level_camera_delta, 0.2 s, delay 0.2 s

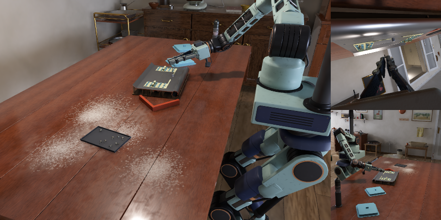R 35 453 1305, -93 29 -20, 21 -1 -98, 6. Base. Camera 554, 0 49 87, 100 0 0

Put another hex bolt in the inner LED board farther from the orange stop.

R502516502500501501499 B500500500
